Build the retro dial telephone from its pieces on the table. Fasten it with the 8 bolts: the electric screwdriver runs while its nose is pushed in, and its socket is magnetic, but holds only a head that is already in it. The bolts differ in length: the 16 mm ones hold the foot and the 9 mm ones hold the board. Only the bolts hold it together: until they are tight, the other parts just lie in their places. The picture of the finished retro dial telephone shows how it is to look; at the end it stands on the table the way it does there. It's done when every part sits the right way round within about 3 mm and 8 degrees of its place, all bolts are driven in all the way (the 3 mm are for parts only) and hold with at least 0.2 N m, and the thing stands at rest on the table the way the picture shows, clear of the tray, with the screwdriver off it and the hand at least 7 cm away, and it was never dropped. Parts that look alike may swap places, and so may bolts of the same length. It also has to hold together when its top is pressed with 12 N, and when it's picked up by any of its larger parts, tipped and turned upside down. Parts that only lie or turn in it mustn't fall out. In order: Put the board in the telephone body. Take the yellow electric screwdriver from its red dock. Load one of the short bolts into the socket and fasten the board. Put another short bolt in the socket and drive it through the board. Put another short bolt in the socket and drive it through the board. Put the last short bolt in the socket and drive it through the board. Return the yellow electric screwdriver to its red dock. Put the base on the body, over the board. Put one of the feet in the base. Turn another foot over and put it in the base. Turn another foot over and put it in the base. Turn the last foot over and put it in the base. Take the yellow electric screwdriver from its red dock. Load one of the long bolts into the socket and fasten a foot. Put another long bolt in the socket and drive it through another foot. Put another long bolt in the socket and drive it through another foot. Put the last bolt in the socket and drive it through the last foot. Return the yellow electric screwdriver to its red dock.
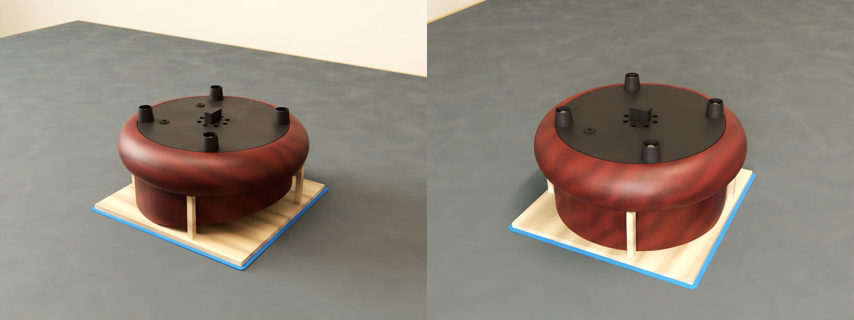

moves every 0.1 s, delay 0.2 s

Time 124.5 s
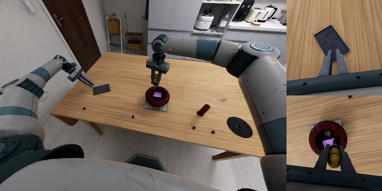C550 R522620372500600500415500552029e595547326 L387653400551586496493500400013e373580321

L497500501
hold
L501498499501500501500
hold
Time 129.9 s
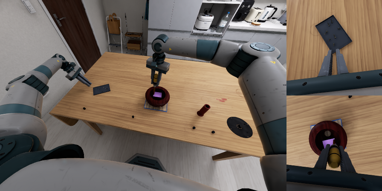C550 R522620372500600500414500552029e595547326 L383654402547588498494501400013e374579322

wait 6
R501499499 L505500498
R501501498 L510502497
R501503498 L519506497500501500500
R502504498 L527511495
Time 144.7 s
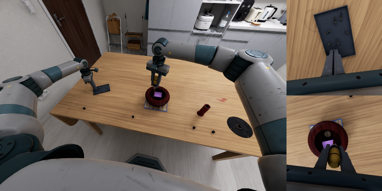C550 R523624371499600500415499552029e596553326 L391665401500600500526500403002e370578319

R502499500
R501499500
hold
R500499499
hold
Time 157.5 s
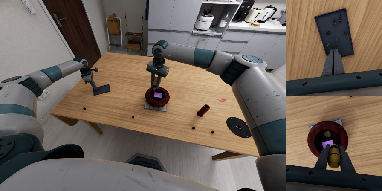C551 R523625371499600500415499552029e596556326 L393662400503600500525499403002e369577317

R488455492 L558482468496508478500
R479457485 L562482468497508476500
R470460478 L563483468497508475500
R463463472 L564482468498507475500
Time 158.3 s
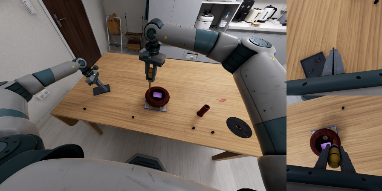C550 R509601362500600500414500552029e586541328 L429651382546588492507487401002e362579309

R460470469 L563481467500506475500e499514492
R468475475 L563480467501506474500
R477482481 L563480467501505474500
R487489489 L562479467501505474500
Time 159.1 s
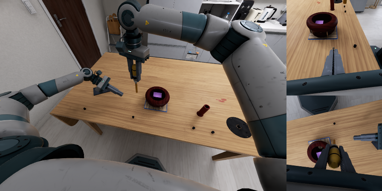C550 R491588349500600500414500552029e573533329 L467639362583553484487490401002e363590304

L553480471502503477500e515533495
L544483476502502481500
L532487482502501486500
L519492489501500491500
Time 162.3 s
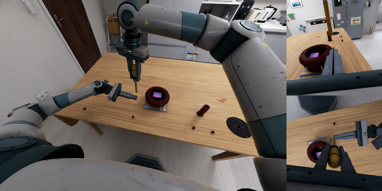C550 R491588349500600500414500552029e573534329 L492631349596521482481500402002e368604301

R502520499
R502521499
R502517499
R502512498
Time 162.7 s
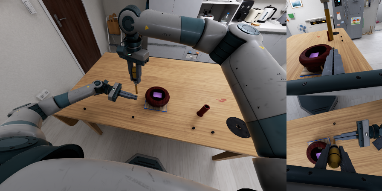C550 R491594349499600500414500552029e574537330 L492631349596521482482500402002e368604301

R501507498
R501504498
R501503499
hold
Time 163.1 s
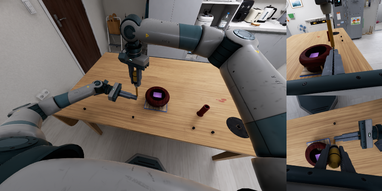C550 R492598349500600500414500552029e574539330 L492631349596521482481500402002e368604301

R501501500
R500500500500500500500
R499500499
R499500498
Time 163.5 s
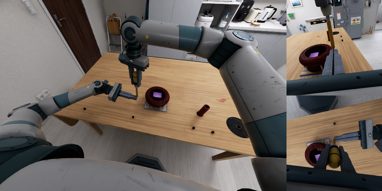C550 R492599349499600499414500552029e574540330 L492631350596521482482500402002e368603301

R500500496
L501497499
R503500497
R503500499
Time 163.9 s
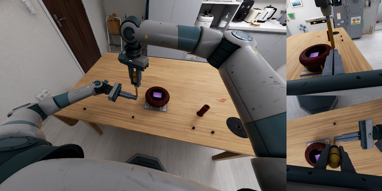C550 R491599349500600500414500552029e574540330 L491631349596521482481500402002e368603301

hold
R501503500
R500505499
R500506499
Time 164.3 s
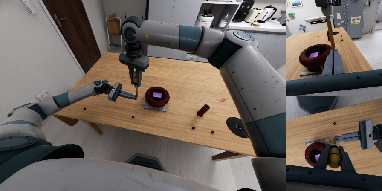C550 R492599349499600500414499552029e575540330 L492631350596521482481500402002e368603301

R501506498500500500500
R501505498
R501505498
R501505499
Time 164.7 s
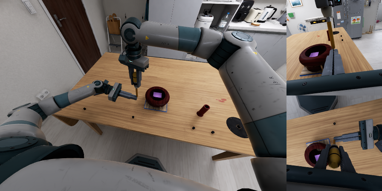C550 R491600349499600499414500552029e575541330 L492631350596521482482500402002e368603301

R501503499
R501500499
R501497498
hold
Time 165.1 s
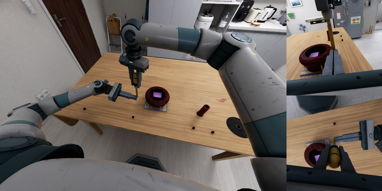C550 R491601349499600499414500552029e574541330 L491631350596521482481500402002e368603301

hold
hold
hold
hold
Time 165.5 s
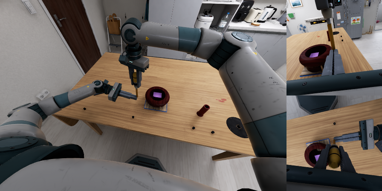C550 R492600349499600500414500552029e574541330 L492631350596521482481500402002e368603301

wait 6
L501498499500500500514
L501498499500500500507
hold
hold
L500500498500500500503
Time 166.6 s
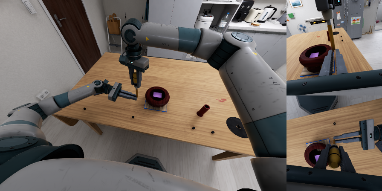C550 R492600349499600500414500552029e574541330 L492631350596521482481500402011e368603301

hold
R501497499
R501494499 L501499499
R501489499
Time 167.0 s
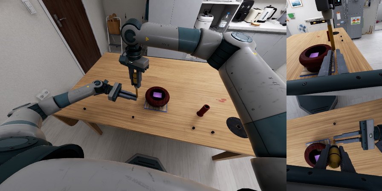C550 R492600349499600499414500552029e574541330 L491631349596521482481500402014e368603301

R500483499
R500480498
R500481498
R501486498
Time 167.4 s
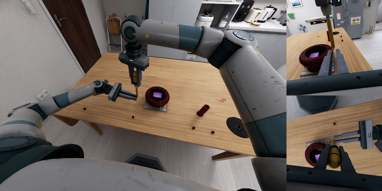C550 R491597349499600499414500552029e574539330 L492631350596521482481500402014e368603301

R501491499
hold
R501497499
hold
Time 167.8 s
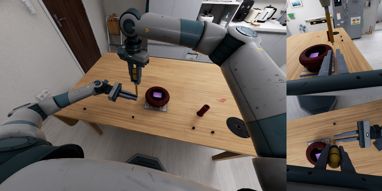C550 R491593349499600499414500552029e574537330 L492631350596521482481500402014e368603301

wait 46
R502499499 L500499499
R507500502 L496498500
R515502507 L490497501
R527506515 L480497505502500502500
R539510523 L470498509504500505500
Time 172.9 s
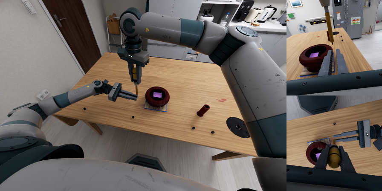C550 R492594350499600499414500552029e575537330 L491631350596521482481500402014e368603301

R548513528 L461502516509499511500
R553515531 L454508523513498517500
R556515532 L450514529518498523500
R556515532 L447518534520499528500
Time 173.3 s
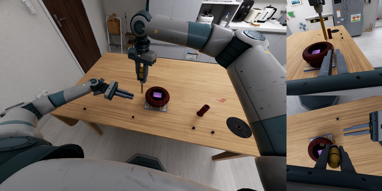C550 R504597357499600499414500552029e585540328 L481631353595528484482504402014e363596299

R557514532 L445520536521500531500
R557514533 L444520538521500532503
R555516532 L443520538521501533500
R550519529 L442518538520502533500
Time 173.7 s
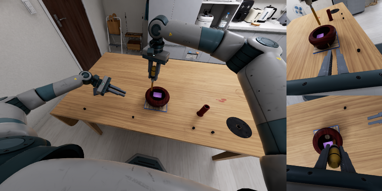C550 R521602368499600499414500552029e596544326 L465637364582557493479519404014e358586300

R540523522 L441518538519504534500e501481512
R529527515 L439517538518504535503
R516532507 L439517539517505535496
R508533503 L439516539515505536500
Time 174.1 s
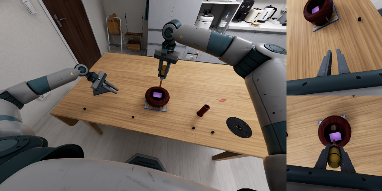C550 R536609377499600499414500552029e603549324 L446643376557582506468530410017e358579303

R503528500 L440515538514506536500
R501521499 L440514538513506537500
R501512499 L440513537511507537500
L440512537510507537500
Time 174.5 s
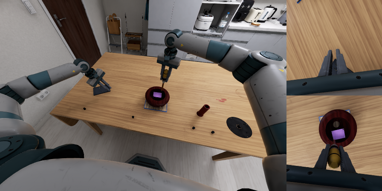C550 R539619379499600499414500552029e604554323 L427649388524595519451528417013e360577308

L441512535508506537500
L446510533507506535500
L456507526505505529500
L468504519503503522500
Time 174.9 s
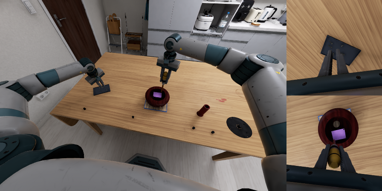C550 R539621379499600500414500552029e604555323 L408653400488595528437514424013e366579314

R500498498 L482502510502502514500
L491501504
hold
hold
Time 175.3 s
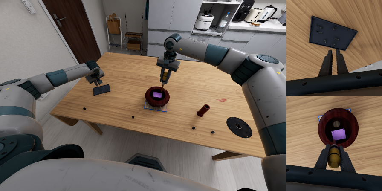C550 R539621379499600499414500552029e604555323 L397655406467589532432501426013e369580317

L501499499500500500500
hold
hold
hold
hold
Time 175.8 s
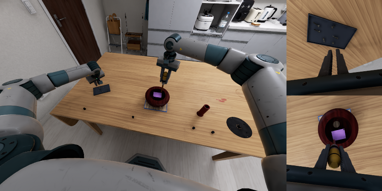C550 R538621379499600499414500552029e604555323 L397655406466589532432501426013e369580317

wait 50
R501499499 L501502499
R502500499 L501507499500501500500
R502502500 L501515499500502500500
R502503500 L500521499500503500500
R502503500 L500522498
R501503499 L500519498
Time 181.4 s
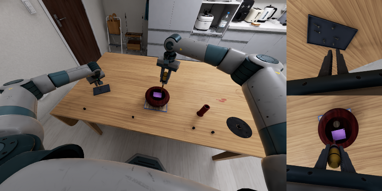C550 R539622379499600499414500552029e604556323 L397658406467589532431501427013e370582317

R501502499 L501513498
R501502498
R500501499 L501503499
R500501499
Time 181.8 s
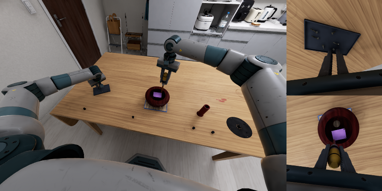C550 R539624379499600499414500552029e604556323 L397665406467589533430501428013e370584317

R500500499
hold
L500499499500500500487
hold
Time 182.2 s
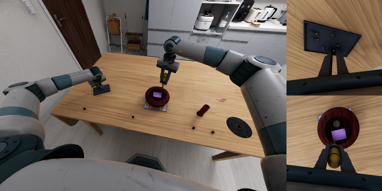C550 R539624379499600499414500552029e603557323 L397665406467589533430501428013e370584317

R501499499
hold
hold
hold
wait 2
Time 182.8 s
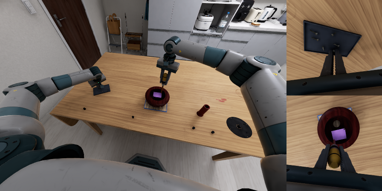C550 R539625379499600499414500552029e603557323 L397665406467589533430501428006e370584317

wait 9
L500497499
L500494498
L498491495
L496489490
L494492486
L493497484
L495503487
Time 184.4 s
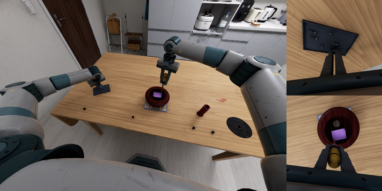C550 R539625379499600499414500552029e603557323 L396663404467589533430501428006e368583315

L497506491
L499506495
L500504497
L501502498
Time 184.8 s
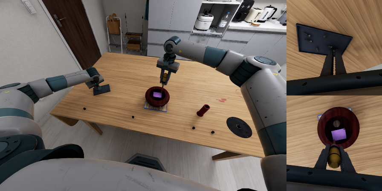C550 R539625379499600499414500552029e604557323 L394665401467589533430501428006e366583313

L501500499500500500515
L501499499500500500504
hold
hold
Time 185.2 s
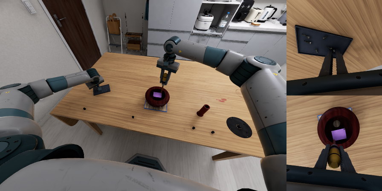C550 R539625379499600500414500552029e603557323 L394665401467589532430501428020e366583313

hold
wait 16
L500499499499500498500
L500499500496500496500
L499499500492500491500
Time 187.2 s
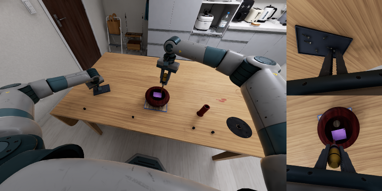C550 R539625379499600499414500552029e603557323 L394665401468589532430501428010e366583313

L498499501487500487500
L498499502483500483500
L498499502481500481500
L499500502482500481500
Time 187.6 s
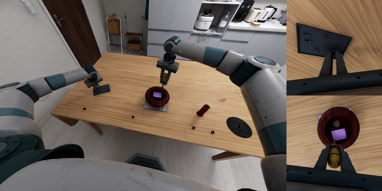C550 R539625379499600500414500552029e603557323 L393666401478595521430500428010e367581314

L499501500485500483500
L500501500489500487500
L501501499493500492497
hold
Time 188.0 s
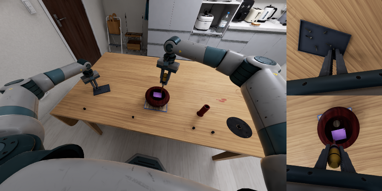C550 R539625379499600499414500552029e604557323 L393666402497600503430501428010e371581319

hold
hold
L502498497
hold
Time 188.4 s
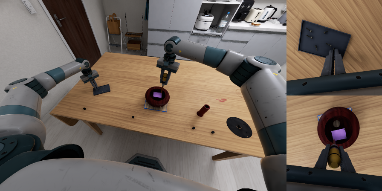C550 R539625379499600500414500552029e604557323 L393667402501600500430501428004e372582320

L503498496500500500495
hold
hold
hold
